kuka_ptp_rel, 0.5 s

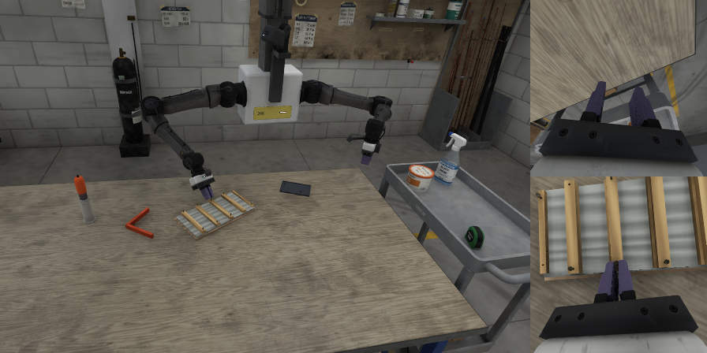R joints 53 84 -86 118 51 -24 -158, 441 -396 42, 59 29 -75, 51 -86 6, 6. L joints 74 68 -75 112 85 -93 90, 465 371 169, 0 0 -100, -73 69 0, 39. Torso joints 270. Base. Camera 1700 -562 969, -80 27 -54, 28 96 6

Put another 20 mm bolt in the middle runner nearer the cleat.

R: PTP_REL {A1 -5.13, A2 0.62, A3 1.84, A4 -0.45, A5 -16.20, A6 8.03, A7 13.75}
R: GRIP(3.3)
L: PTP_REL {A1 -0.97, A2 -3.58, A3 0.08, A4 -1.26, A5 3.74, A6 -1.41, A7 -20.96}
L: GRIP(14.2)
